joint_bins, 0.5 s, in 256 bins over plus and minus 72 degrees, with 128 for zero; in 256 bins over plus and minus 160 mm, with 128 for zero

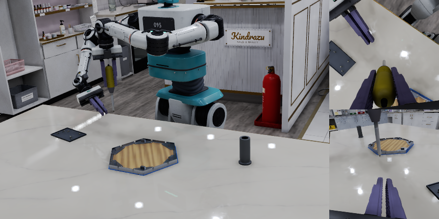R joints 51 71 -97 97 -8 43 -115, 378 -183 70, 17 91 -37, 94 -26 -21, 8. L joints 86 -3 -78 87 85 -101 145, 386 -89 229, 1 0 -100, -83 56 -1, 34. Torso joints 379. Base. Camera 1464 1359 721, -66 -68 -34, -70 71 -7

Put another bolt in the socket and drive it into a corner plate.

168 120 100 133 92 111 221 18 127 158 124 155 132 133 138 48 133 128 128 128
